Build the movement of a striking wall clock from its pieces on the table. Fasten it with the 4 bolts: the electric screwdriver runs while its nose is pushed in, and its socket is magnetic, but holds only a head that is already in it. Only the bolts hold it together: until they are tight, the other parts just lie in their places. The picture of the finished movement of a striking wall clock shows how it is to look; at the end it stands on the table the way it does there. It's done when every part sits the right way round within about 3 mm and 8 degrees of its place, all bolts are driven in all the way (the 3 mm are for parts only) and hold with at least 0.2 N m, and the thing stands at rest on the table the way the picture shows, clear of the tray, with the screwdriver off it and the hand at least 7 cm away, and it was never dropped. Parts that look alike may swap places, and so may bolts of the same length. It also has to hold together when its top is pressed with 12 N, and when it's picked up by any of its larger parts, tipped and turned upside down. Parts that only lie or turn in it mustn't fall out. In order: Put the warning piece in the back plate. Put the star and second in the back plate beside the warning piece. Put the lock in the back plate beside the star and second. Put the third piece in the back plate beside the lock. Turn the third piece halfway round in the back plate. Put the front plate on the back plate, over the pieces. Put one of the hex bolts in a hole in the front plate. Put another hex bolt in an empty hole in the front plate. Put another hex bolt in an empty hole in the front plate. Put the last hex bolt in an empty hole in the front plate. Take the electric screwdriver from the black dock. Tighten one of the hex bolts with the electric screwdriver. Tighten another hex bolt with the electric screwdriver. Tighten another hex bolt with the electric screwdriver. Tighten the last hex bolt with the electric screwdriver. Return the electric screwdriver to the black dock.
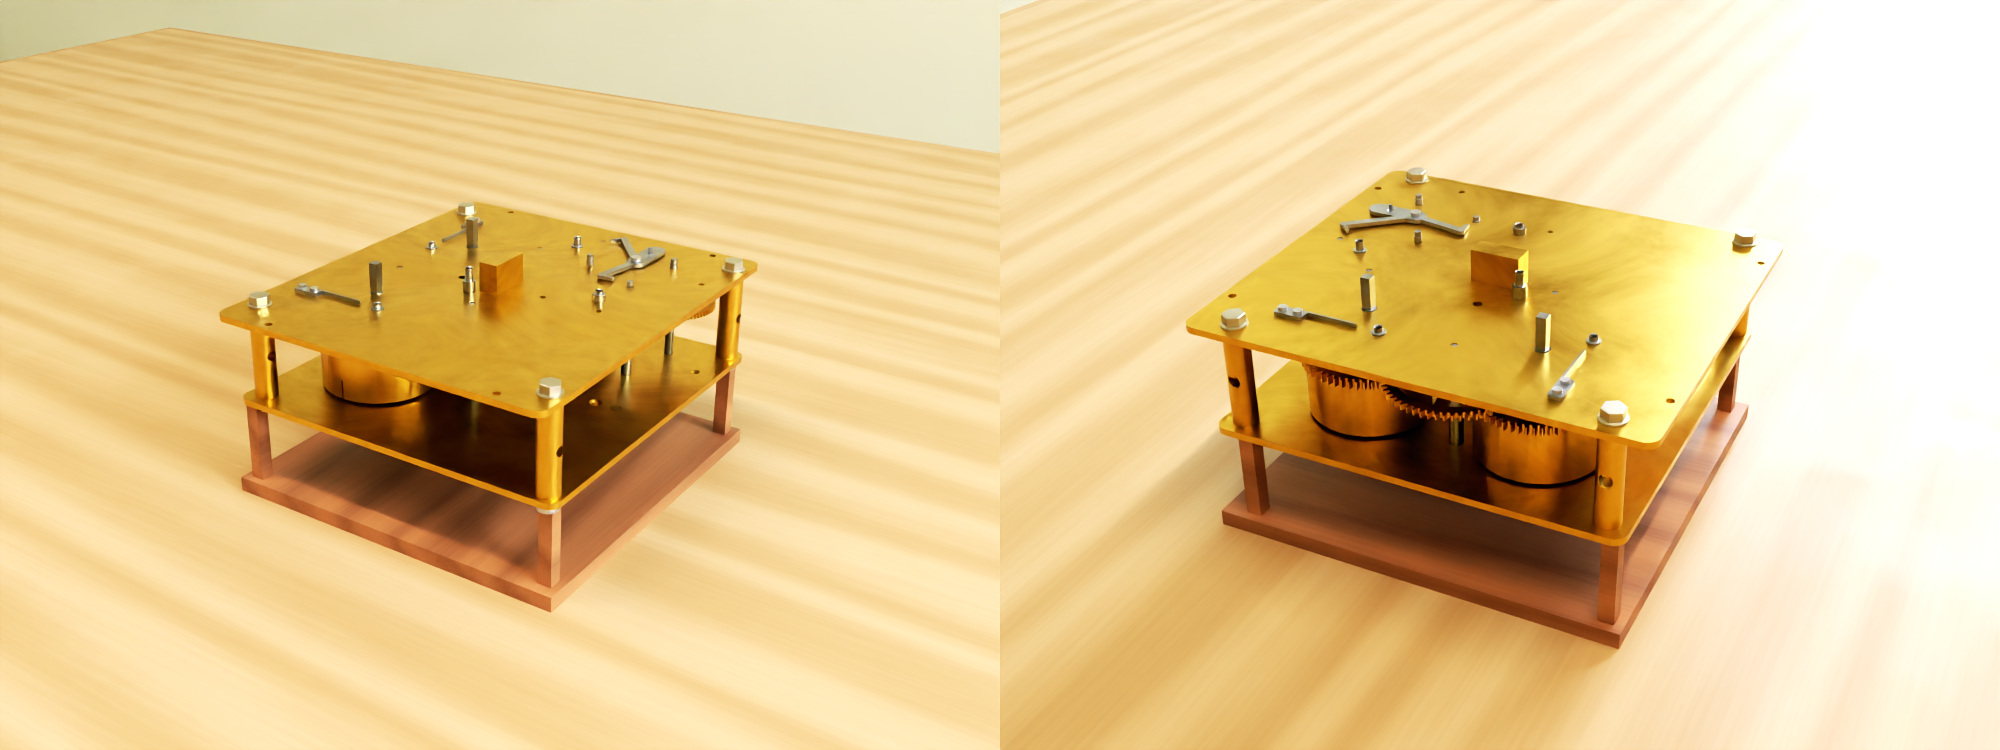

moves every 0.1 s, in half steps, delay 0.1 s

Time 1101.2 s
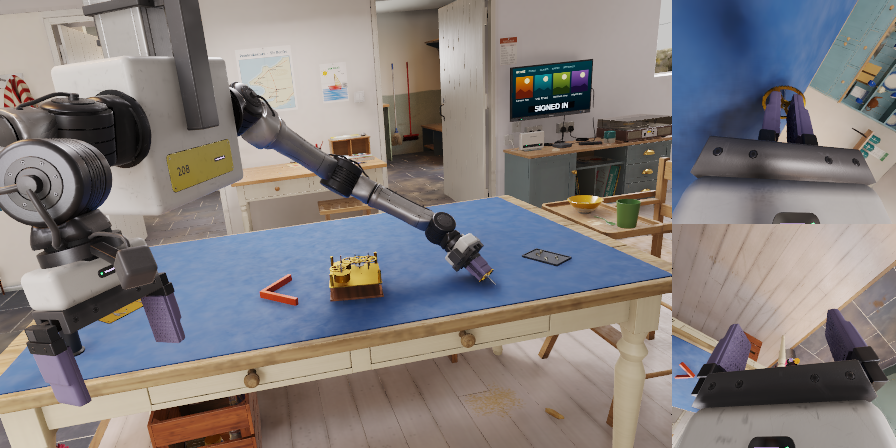C517 R445559345514599491451499413094e356507348 L590636545554560441540420456012e497567588

hold
hold
hold
L498500499500500500500
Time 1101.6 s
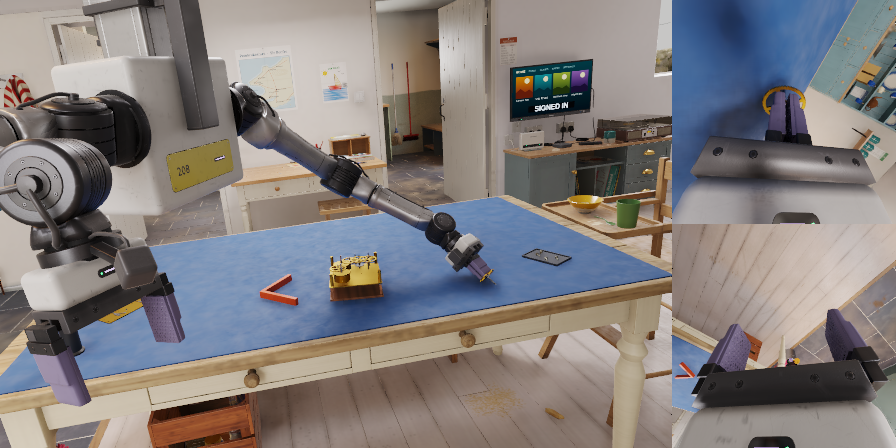C517 R445559345514599491451499413094e356507348 L590636545554560441540420456002e497567588

hold
hold
L500496500
L499482502
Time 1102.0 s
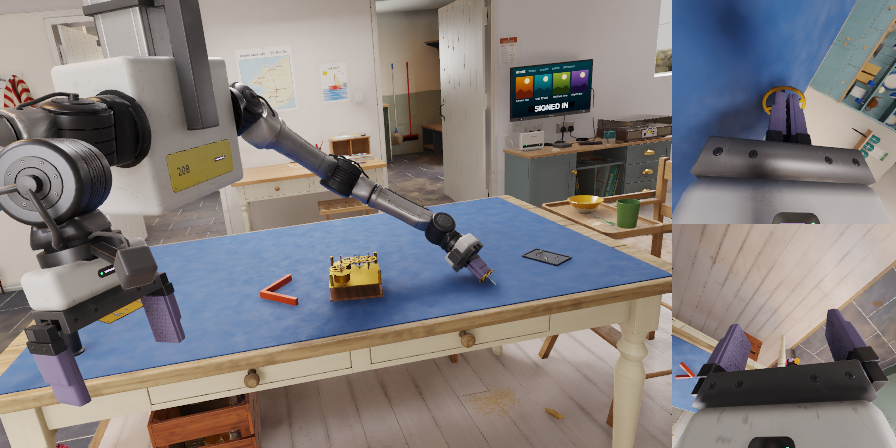C517 R445559345514599491451499413094e356507348 L590636545554560441540420456002e496567588

L499468504
L498460506502500501500
L495460504506500506500e515448534
L493468503514500514500
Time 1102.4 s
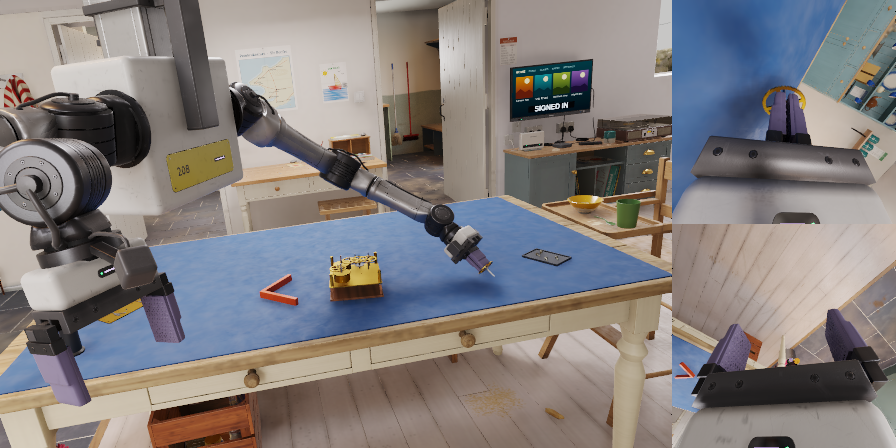C517 R445559345514599491451499413094e356507348 L589630545554561442541421455002e496563593

L494474506524500521500
L493476507528502523500
L493472510528500526500
L493470510528500526500
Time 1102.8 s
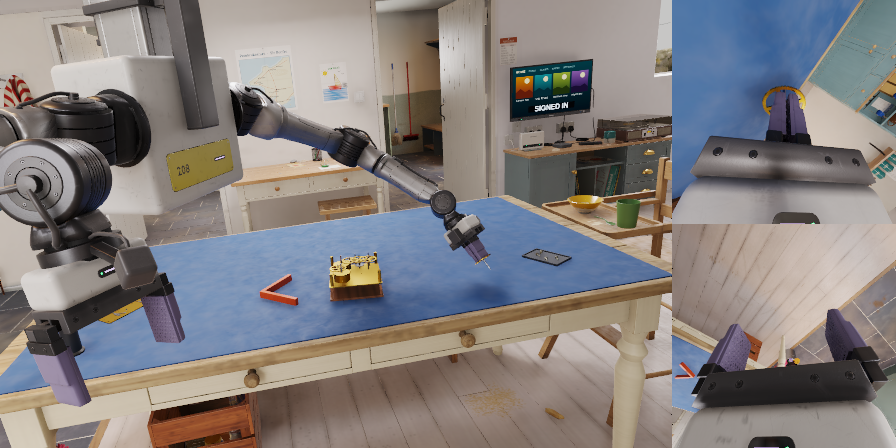C517 R444560345514599491451499413094e356506348 L587623547541579455553439441002e506543597

L494466508528500526500
L493466507528500526500
L493466507528500523500
L493466507528500523500e525466481
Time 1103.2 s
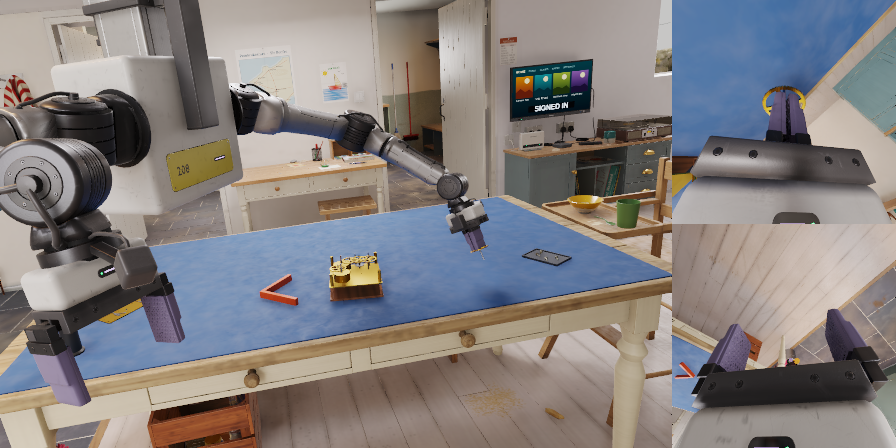C517 R445559345514599491451499413094e356506348 L586617549527592471562460432002e510536596

L493466507528500526500
L493464507528500526500
L493466507525500524500
L494470506523500520500
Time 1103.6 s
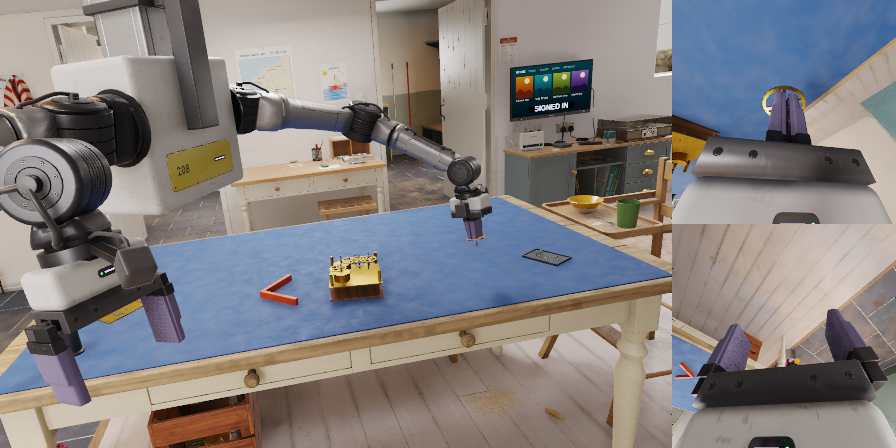C517 R445559345514599491451499413094e356506348 L584609551508599492567489426002e516528591

L496478502516500516500
L498490499
hold
hold
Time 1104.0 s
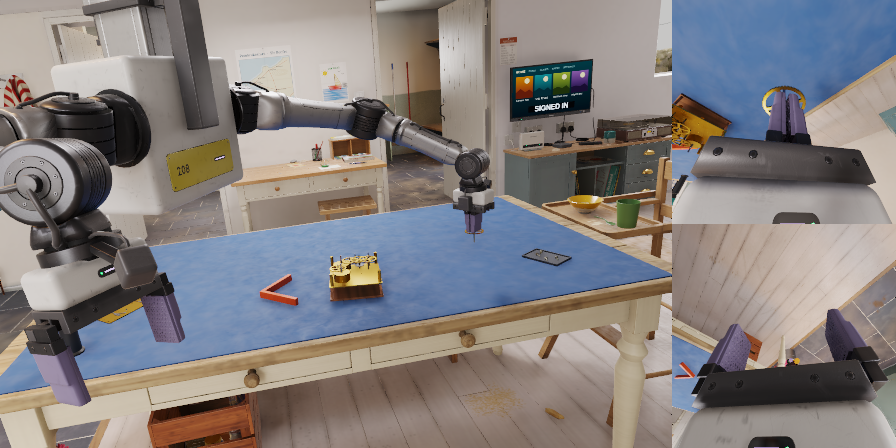C517 R445559345514599491451499413094e356507348 L584606551501600500567499426002e518527588

L500500500500500500500
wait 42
R500498500 L500498500
R500490500e500490500 L500490500e501488498
R500476500e500476500 L500476500e501474498
R500462500e500460500 L500462500e501460498
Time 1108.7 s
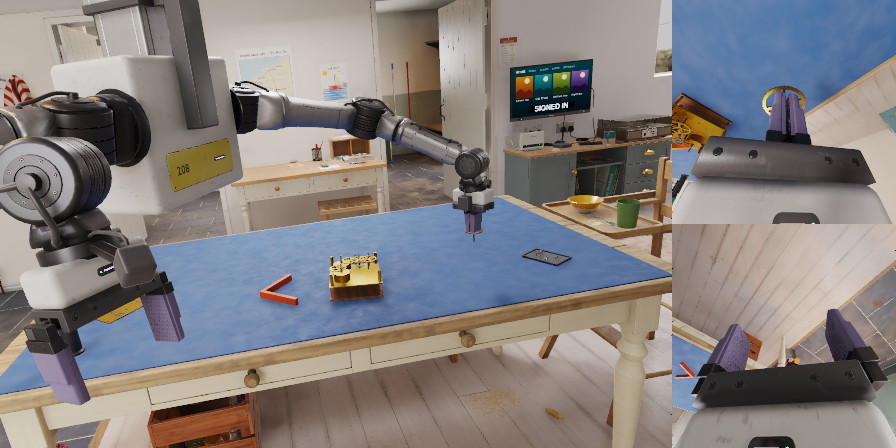C517 R444559345514599491451499413094e356506348 L583605551501600500567499426002e518526588

R500452500e500450500 L500452500e501450498
R500444500e500440500 L500442500e501442498
R500438500e500436500 L500438500e501438498
R500436500e500436500 L500436500e499436497
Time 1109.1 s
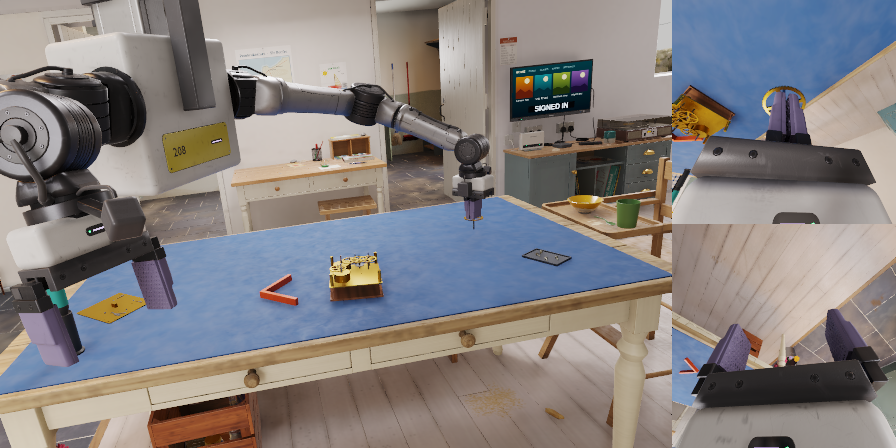C517 R444548345514599491451499413094e356495348 L584595551501600500567499426002e518515588

R500440500e501438498 L500440500e499440497
R500448500e501446498 L500448500e498448496
R500458500e501458498 L500458500e496458495
R500472500 L500472500
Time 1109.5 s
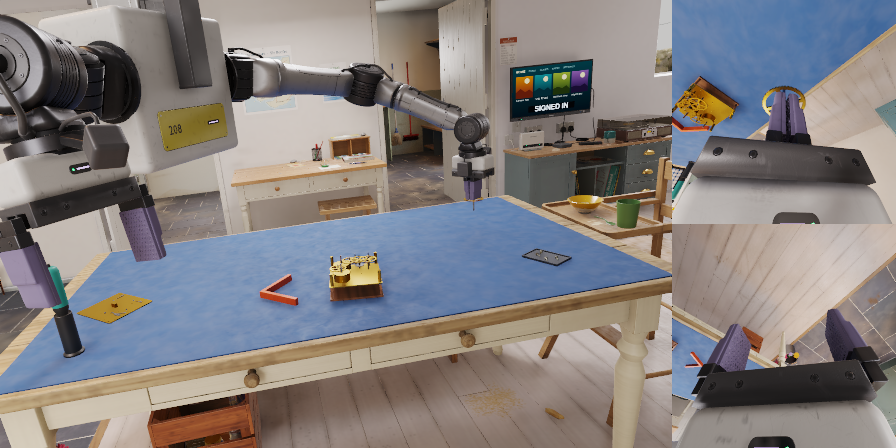C517 R444534345514599491451499413094e356480348 L584581551501600500567499426002e518500588

R500488500e501488498 L500488500e498488496
hold
hold
R500502500
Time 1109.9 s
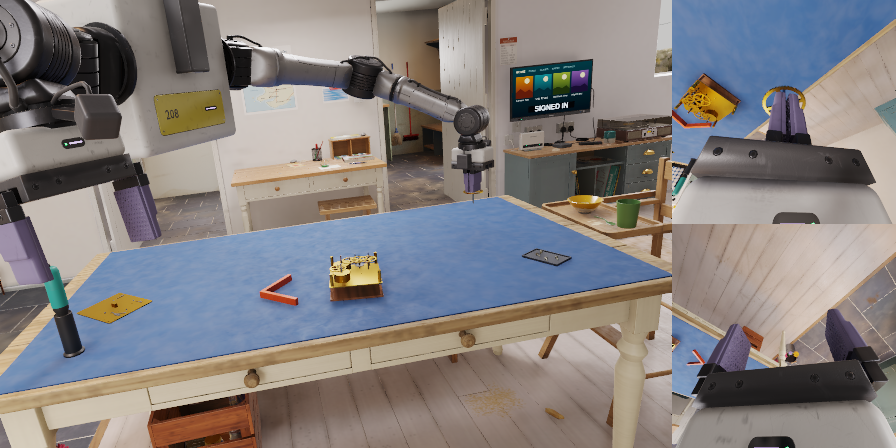C517 R444531345514599491451499413094e356479348 L584578551501600500567499426002e518499588

hold
L500498500
hold
L488502499500506500500
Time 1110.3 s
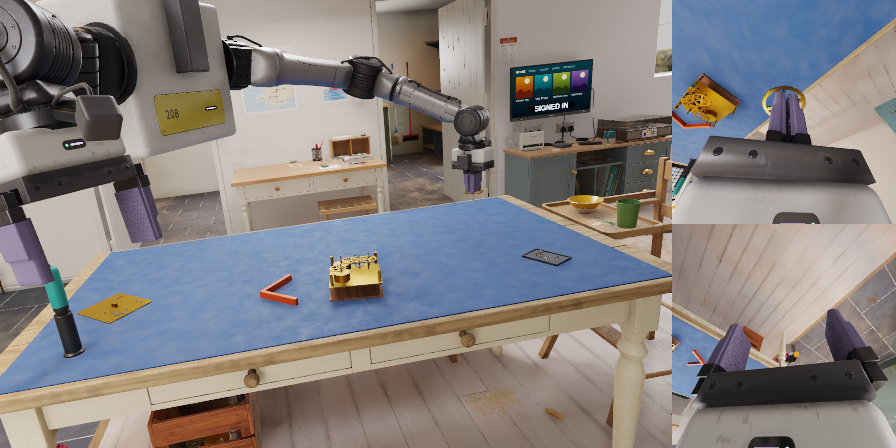C517 R444532345514599491451499413094e356479348 L584578551501600500567499426002e518499588

L474508499500516500500
L457516500500524500500
L447520500500532500500
L441522501500536500500
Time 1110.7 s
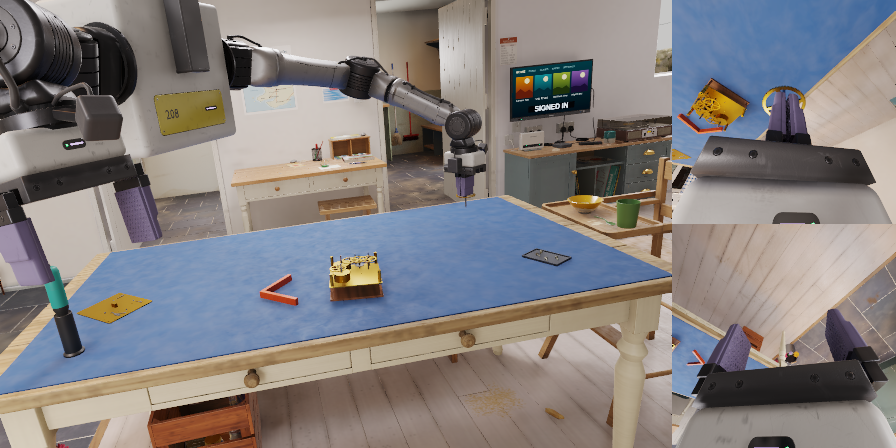C517 R445532345514599491451499413094e356479348 L577580551501600500557499418002e516499592

L440520500500536500500
L441520499499536502500
L440522500499536502500
L440524500500536500500e483496522
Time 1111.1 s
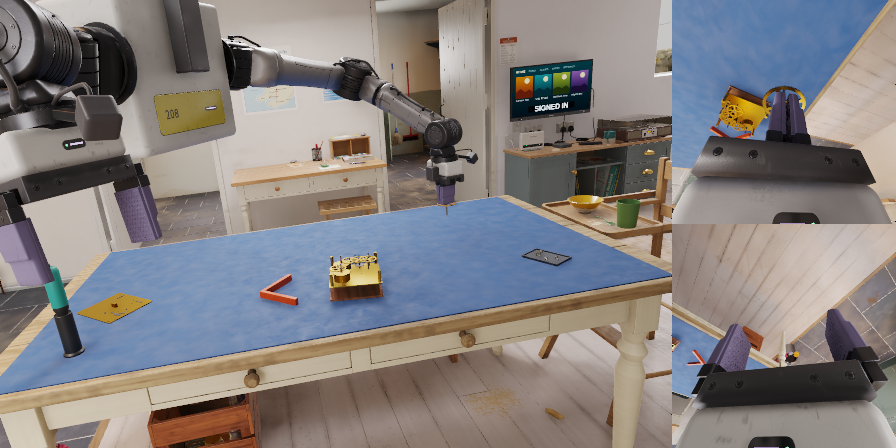C517 R444532345514599491451499413094e356479348 L562586551501600499529499404002e510499600

L440522500500536500500
L441522501500536500500
L441524501500536500500
L441524501499536502500
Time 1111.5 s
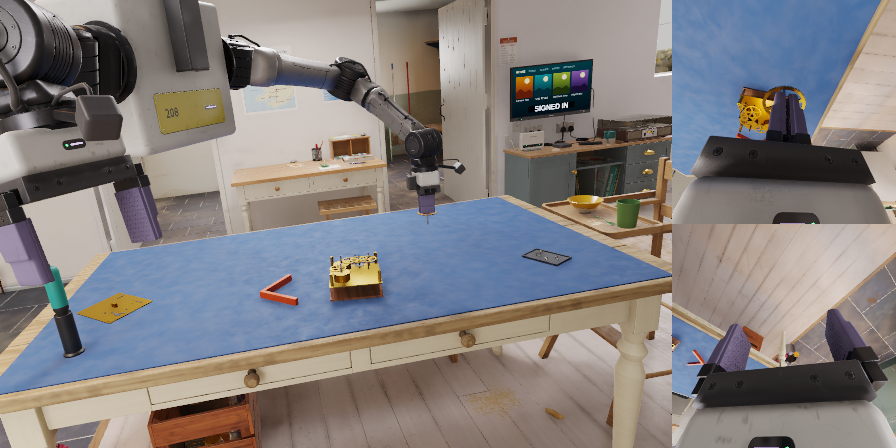C517 R444532345514599491451499413094e356478348 L549591551501600499502499400002e506499605

L440522500499536502500
L437522501500536500500
L437522501500536500500
L440524500500536500500
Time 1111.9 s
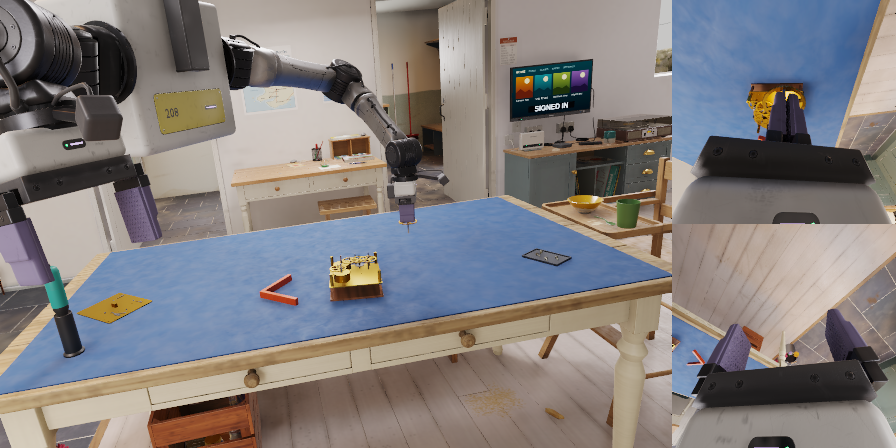C517 R444532345514599491451499413094e356478348 L537595551501600499478499403002e503500607

L441524501500536500500
L440524500499536502500e494502506
L440524500499536502500
L441522499500536500500
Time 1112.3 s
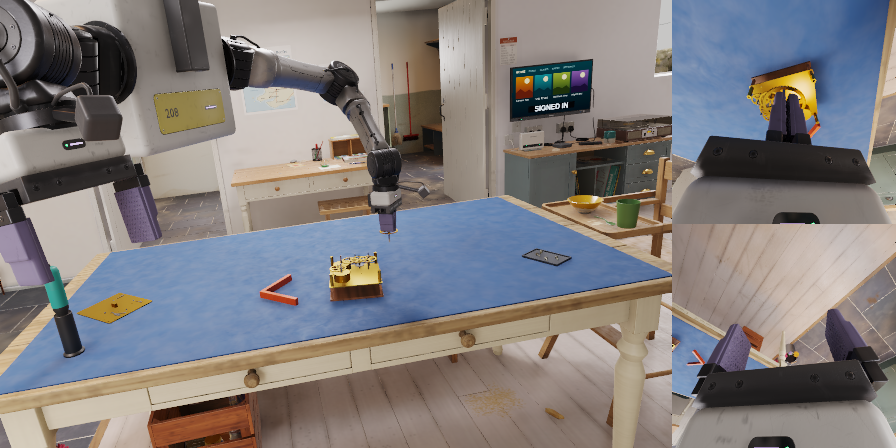C517 R444532345514599491451499413094e356478348 L523601551500600498449498414002e501502610

L440522500500536500500
L442520500500536500500
L445520499500536500500
L450520500500536500500
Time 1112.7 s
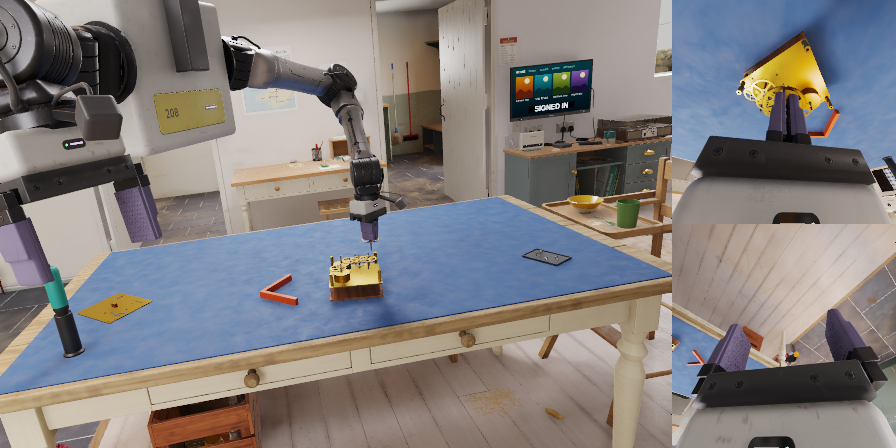C517 R444532345514599491451499413094e356478348 L511605551500600498430499428002e499503610

L454522500499536502500
L460528502499528502500
L467538502500516500500
L478542500e511524483
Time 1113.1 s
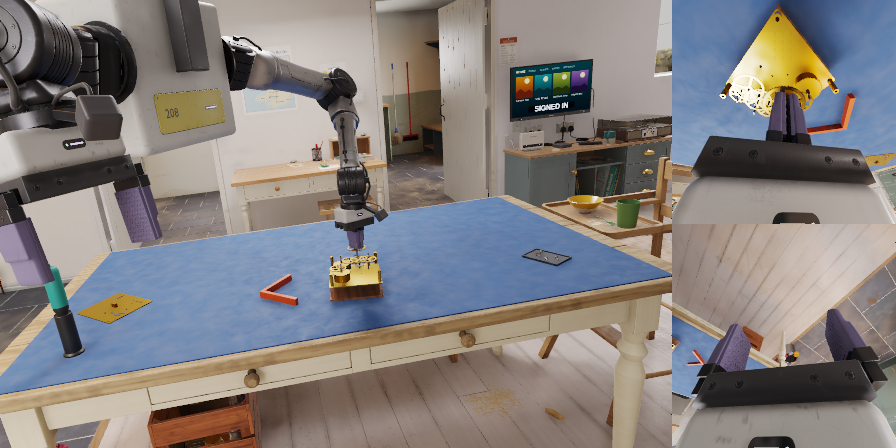C517 R444532345514599491451499413094e356478348 L502611551499600498416498446002e499506610

L491538499
L500532500
L500526500
L500518500
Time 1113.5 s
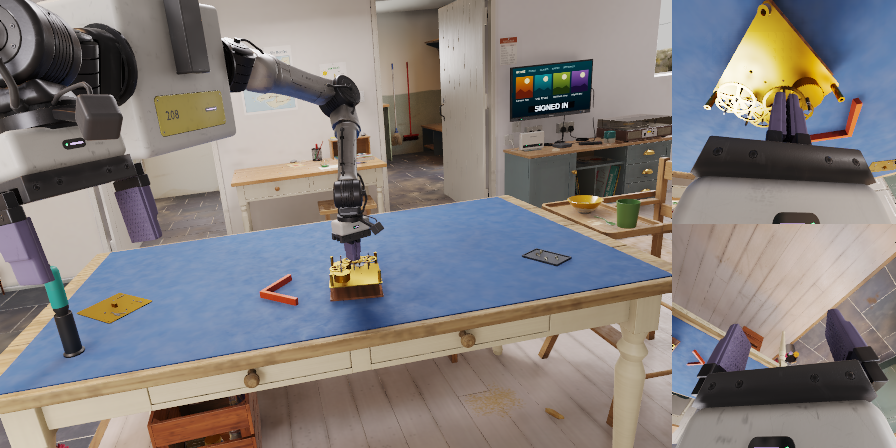C517 R445532345514599491451499413094e356479348 L500619551499600498415498447002e501511607

hold
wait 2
L500500500
hold
hold
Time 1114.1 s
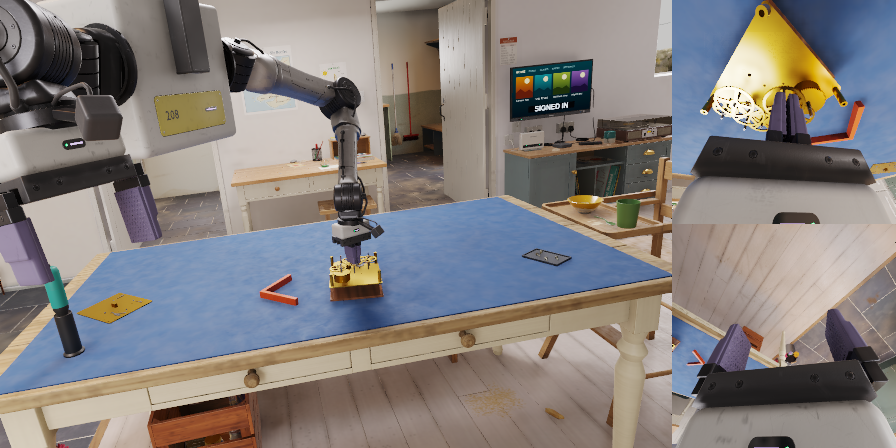C517 R444532345514599491451499413094e356479348 L500620551499600498415498447002e501513606

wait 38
L500504500
L500508500500502500500
L501510498
L501508498
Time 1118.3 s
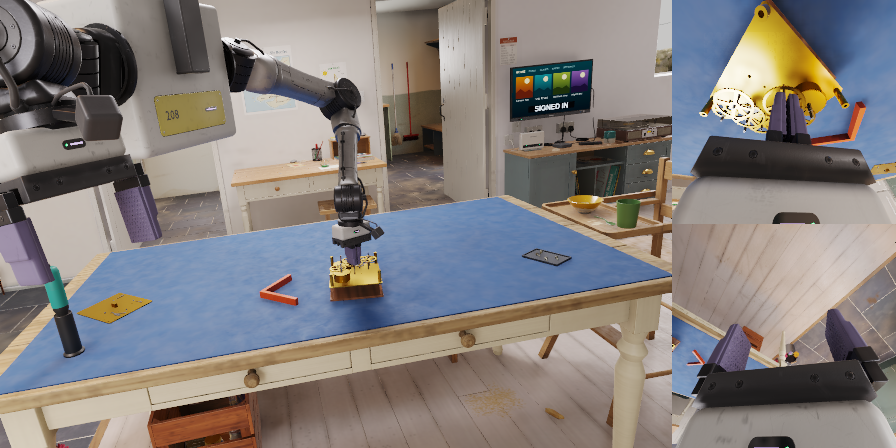C517 R444532345514599491451499413094e356479348 L500622551499600498415498448002e501514605

L500506500
L500504500
L500504500
hold
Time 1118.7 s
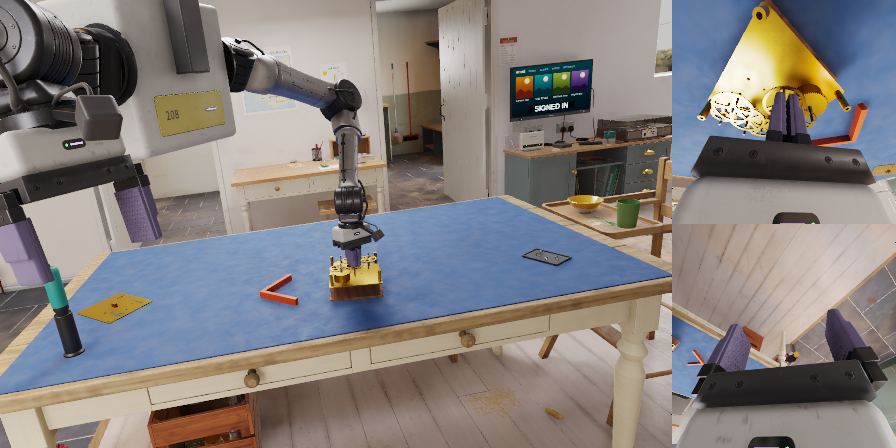C517 R444532345514599491451499413094e356479348 L500623551499600498415498448002e501514604

L500504500
hold
L500502500
hold
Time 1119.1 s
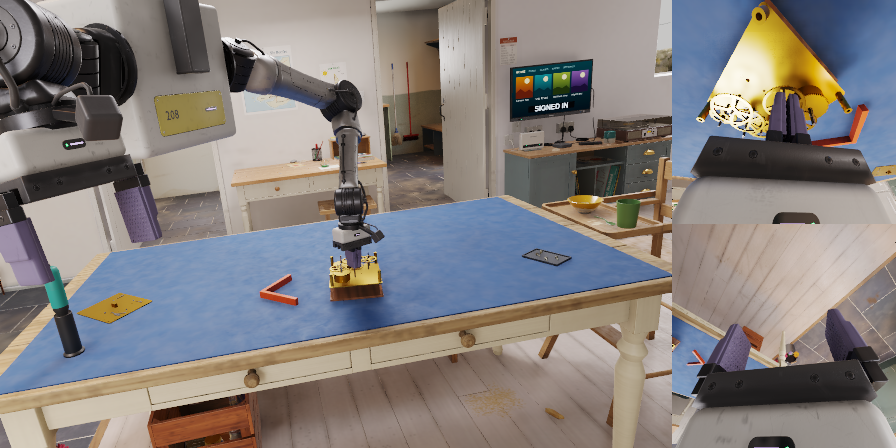C517 R444532345514599491451499413094e356479348 L500623551499600498415498448002e501515604

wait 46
L501498503
hold
hold
hold
hold
hold
hold
hold
L500500500500500500515
L500500500500500500505
hold
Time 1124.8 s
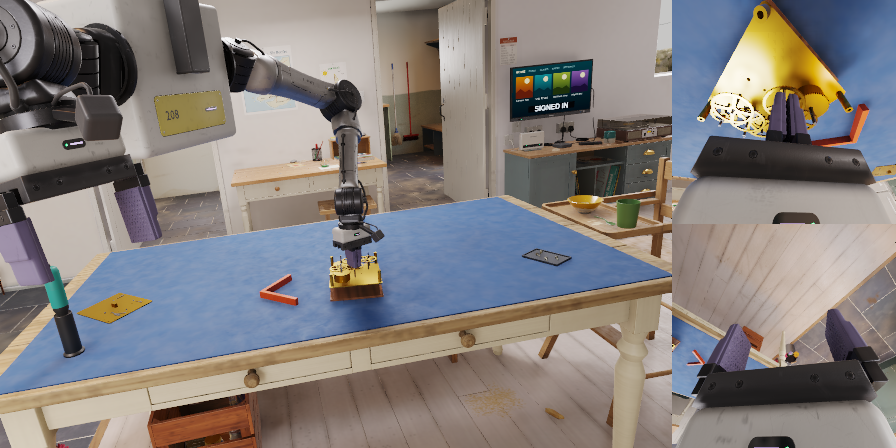C517 R444532345514599491451499413094e356479348 L500623551499600498415498448002e501514604

hold
hold
hold
hold
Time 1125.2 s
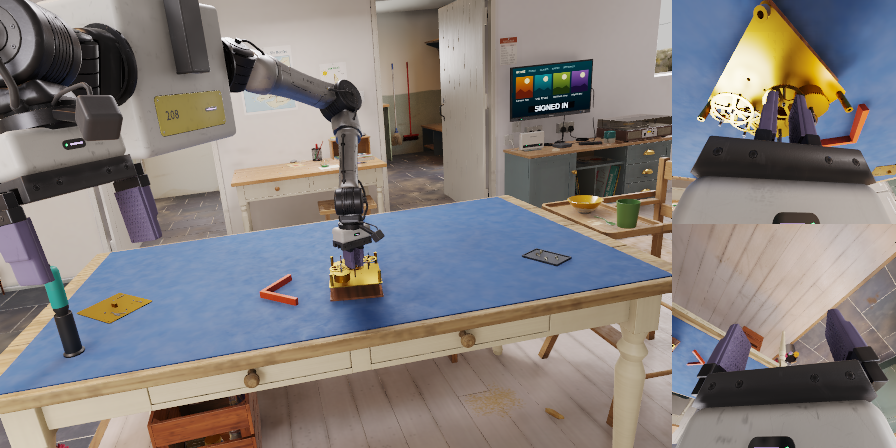C517 R444532345514599491451499413094e356479348 L500623551499600498415498448017e501514604

hold
hold
hold
hold
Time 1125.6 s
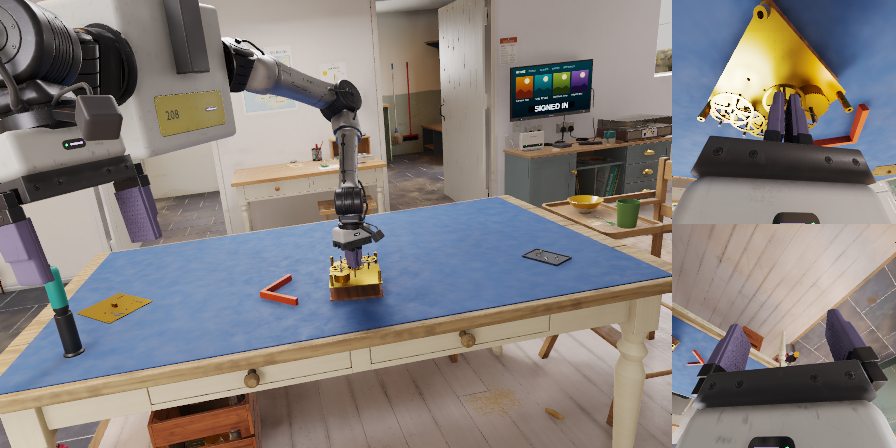C517 R444532345514599491451499413094e356479348 L500623551499600498415498448004e501514604

hold
L500498500
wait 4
L499498502
L499498502500500500505
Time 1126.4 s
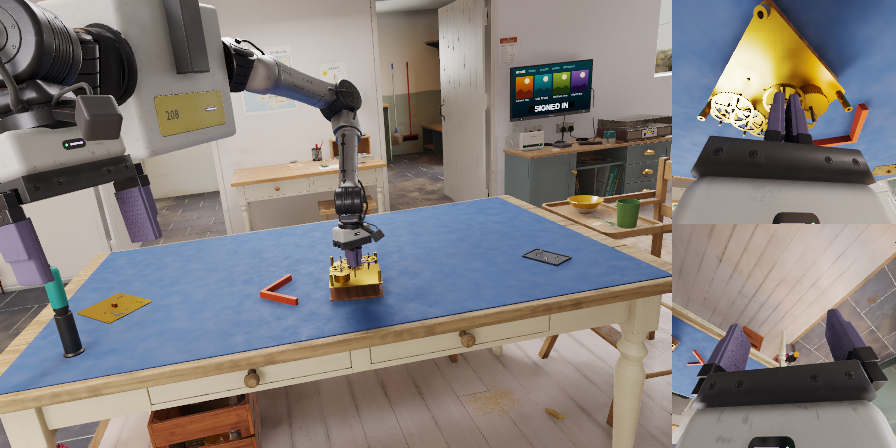C517 R444532345514599491451499413094e356479348 L500623551499600498415498448004e501514605

hold
hold
hold
hold
hold
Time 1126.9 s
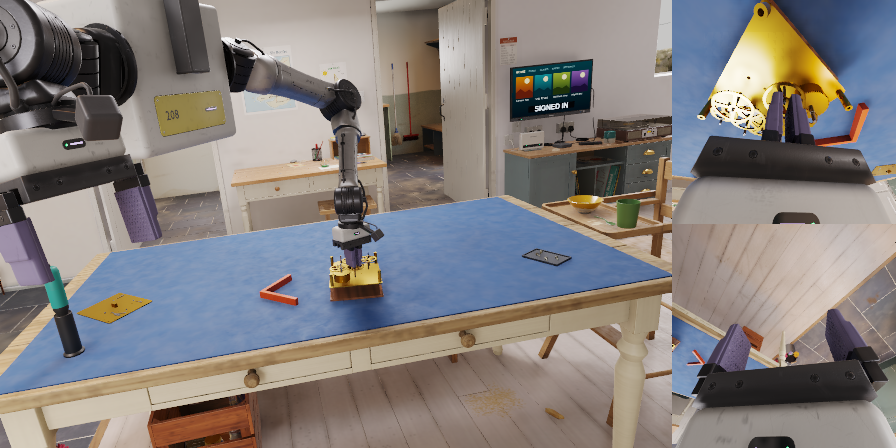C517 R444532345514599491451499413094e356479348 L500623551499600498415498448009e501514605

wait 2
L500498500
L500492500
L502484501
L502474501
L500464500
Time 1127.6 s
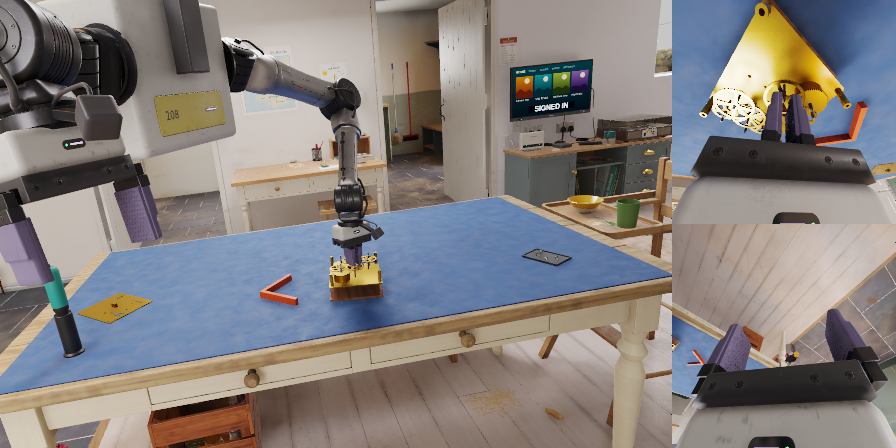C517 R444532345514599491451499413094e356479348 L500621551499600498415498448009e501513606

L502450501
L502440501
L501442503e488464521
L499452502
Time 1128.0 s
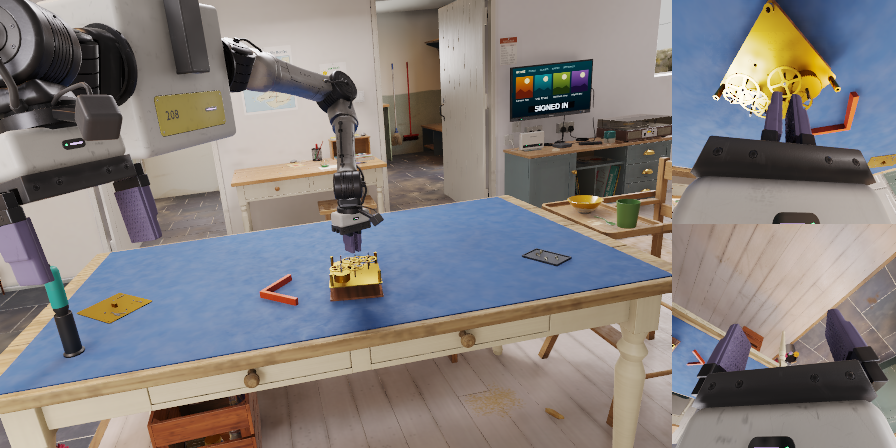C517 R444532345514599491451499413094e356479348 L500610551499600498415498448009e498507610

L500464500
L498476499
hold
hold
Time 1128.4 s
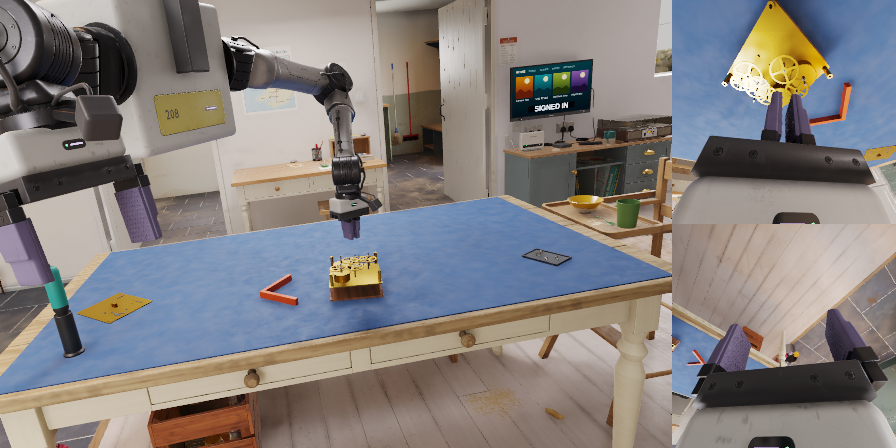C517 R444532345514599491451499413094e356479348 L500602552499600498415498448009e496502614

L500500500
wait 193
L500502500
L501512498500496500500
L501524498501488498500
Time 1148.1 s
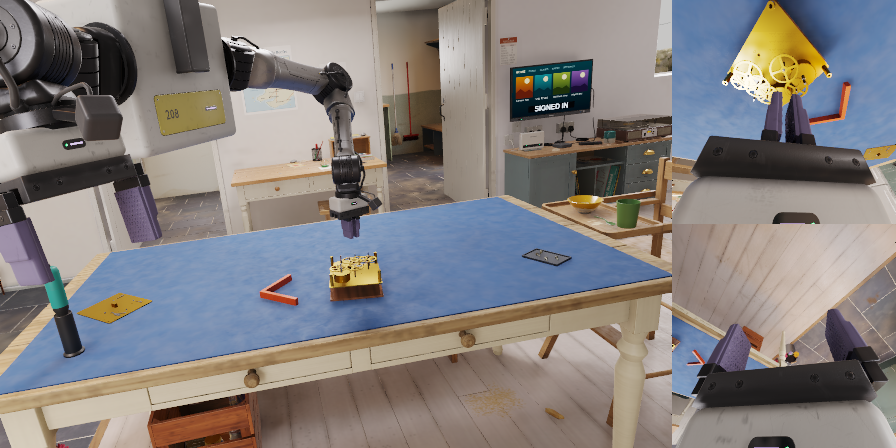C517 R444532345514599491451499413094e356479348 L500602552499600498415498448009e496502614

L501540498503480499500
L500552500502474501500
L501550498500474500500
L501542498501478498500
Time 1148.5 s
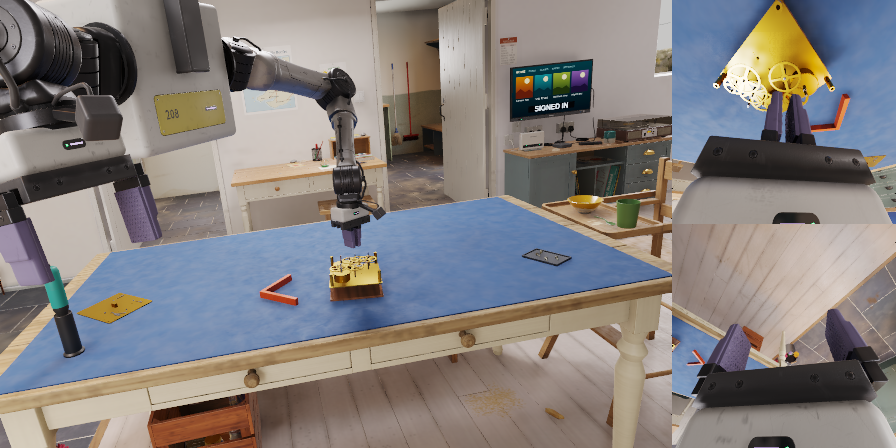C517 R444532345514599491451499413094e356479348 L500612551499600499424499435009e499509609

L501532498501488498500
L501526498
L500522500
L500518500
